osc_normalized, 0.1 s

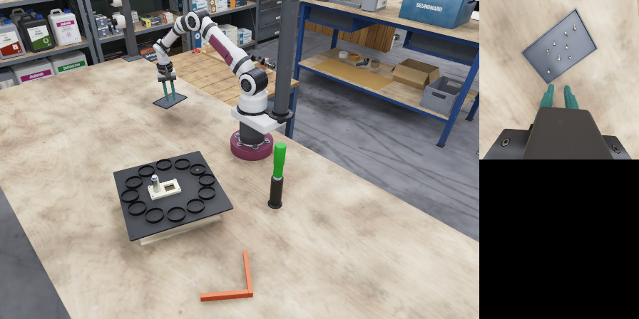R 55 -490 55, -7 -2 -100, -87 49 5, 20. Camera 798 796 810, -54 -58 -61, -74 67 1

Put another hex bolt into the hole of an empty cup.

[-0.032, -0.073, -0.035, -0.047, 0.004, -0.023, 0.50]
